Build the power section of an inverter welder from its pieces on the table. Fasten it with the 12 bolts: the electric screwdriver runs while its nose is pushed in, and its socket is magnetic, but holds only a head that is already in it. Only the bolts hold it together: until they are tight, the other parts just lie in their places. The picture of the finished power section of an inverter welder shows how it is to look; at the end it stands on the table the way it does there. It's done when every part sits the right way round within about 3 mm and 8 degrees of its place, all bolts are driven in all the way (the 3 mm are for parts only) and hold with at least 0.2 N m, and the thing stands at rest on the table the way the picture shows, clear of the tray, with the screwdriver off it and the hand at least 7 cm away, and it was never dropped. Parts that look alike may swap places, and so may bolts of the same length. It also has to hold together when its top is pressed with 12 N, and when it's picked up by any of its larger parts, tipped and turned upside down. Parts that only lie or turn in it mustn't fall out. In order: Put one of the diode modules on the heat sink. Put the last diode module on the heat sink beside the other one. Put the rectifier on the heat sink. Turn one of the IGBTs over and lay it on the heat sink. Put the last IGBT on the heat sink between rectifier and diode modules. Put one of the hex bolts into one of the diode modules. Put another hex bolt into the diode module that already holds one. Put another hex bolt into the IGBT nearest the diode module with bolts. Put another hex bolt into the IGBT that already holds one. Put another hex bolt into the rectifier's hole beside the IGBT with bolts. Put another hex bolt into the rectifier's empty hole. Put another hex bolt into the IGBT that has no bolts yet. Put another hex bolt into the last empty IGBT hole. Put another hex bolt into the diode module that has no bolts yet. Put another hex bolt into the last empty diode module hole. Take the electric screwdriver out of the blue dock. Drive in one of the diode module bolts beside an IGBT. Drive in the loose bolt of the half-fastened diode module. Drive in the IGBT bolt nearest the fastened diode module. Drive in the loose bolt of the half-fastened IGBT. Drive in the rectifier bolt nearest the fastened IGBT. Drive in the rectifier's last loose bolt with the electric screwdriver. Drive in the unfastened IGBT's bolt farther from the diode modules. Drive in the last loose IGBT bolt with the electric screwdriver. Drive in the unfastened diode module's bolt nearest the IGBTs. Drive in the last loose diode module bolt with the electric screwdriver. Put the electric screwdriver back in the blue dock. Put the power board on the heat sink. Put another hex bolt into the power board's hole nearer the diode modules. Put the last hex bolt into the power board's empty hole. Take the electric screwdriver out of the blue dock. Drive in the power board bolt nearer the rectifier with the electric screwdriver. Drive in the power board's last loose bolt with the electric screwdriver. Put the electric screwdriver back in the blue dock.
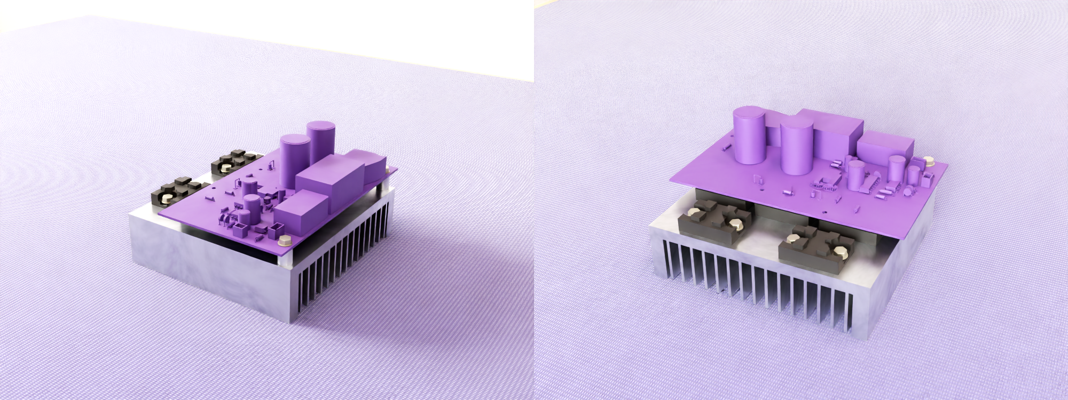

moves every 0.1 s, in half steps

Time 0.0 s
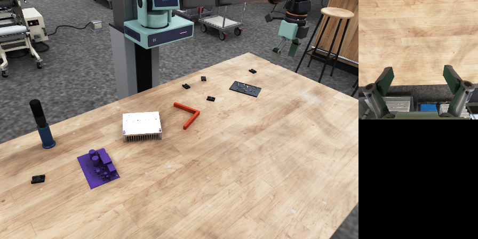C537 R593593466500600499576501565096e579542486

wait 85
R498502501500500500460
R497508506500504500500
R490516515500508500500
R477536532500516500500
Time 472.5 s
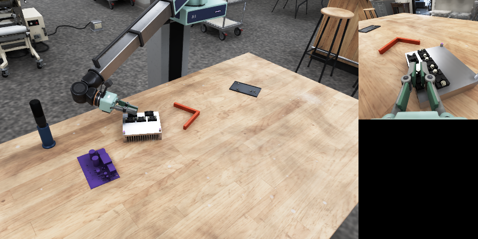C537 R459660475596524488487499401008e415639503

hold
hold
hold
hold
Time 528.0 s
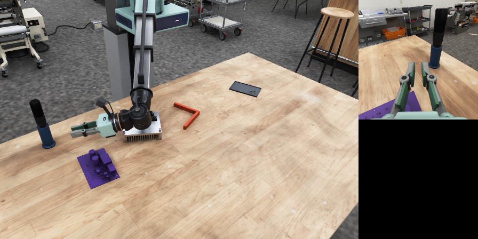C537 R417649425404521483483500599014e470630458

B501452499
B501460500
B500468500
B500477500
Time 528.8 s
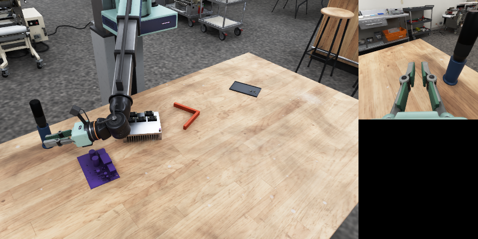C537 R401649411404520484483500599014e454630444

hold
hold
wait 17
R500496500
R499486498
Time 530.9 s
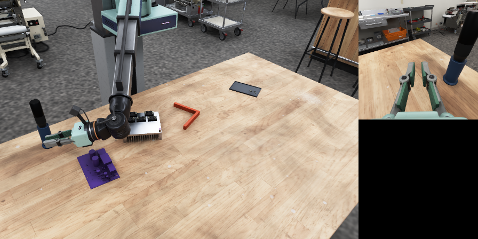C537 R401649411404521483483500599014e454630444

R499468498
R499440498
R497418499
R497404499
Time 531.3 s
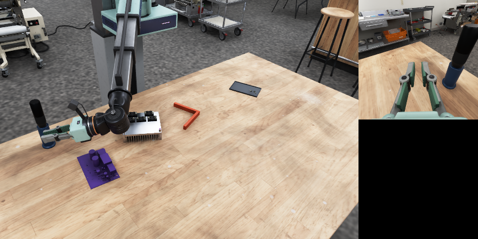C537 R401641411404521483483500599014e453623444

R496400500
R498398501
R498398505502500495540
R495404512503500485500
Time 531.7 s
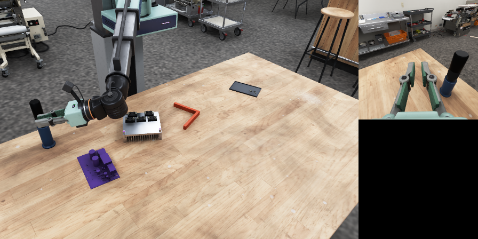C537 R400626411404521484483500599014e453609445

R486418520504500470500
R477446529507500455500
R471472537509498440500
R467490544511498430500
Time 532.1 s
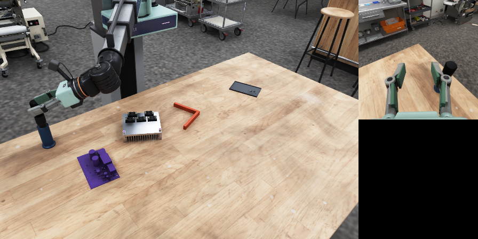C537 R397615415410541485483500599054e447590449

R467498546511498422500
R469500550512498420500
R470500549514498419500
R470498549514498419500
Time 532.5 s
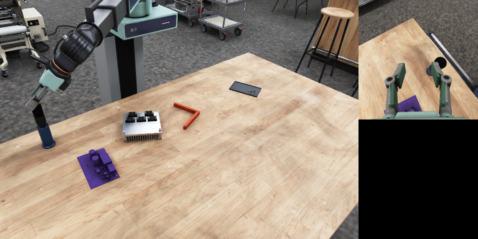C537 R392616422431572488483500599054e430573454

R471498546513498417500
R471496546514498419500
R474498544513498421500
R477504541512498431500
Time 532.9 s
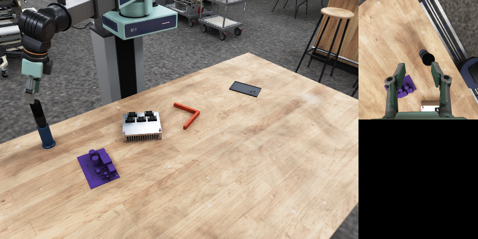C537 R387616429469595494482500598054e406562457

R480512534509498447500
R486520524507500464500
R493522516504500479500
R497518506
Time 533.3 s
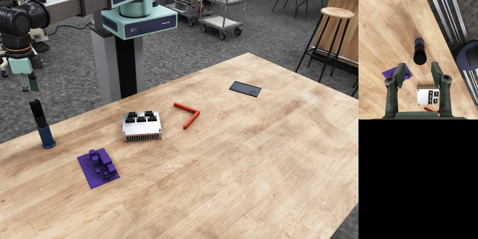C537 R384618435498600499481500598054e392563459

R498510504
hold
hold
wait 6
R500500500500500500494
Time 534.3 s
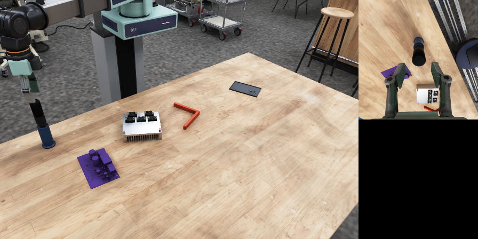C537 R384619435499600500481500598054e391564459

R498506501501500497500
R494514501
R492530502502500495500
R494546501
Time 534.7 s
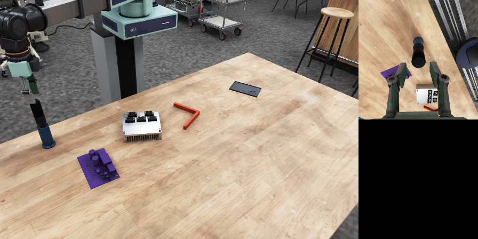C537 R384620435500600500481500598048e390565459

R496562500
R496572500
R498574501
R499572503
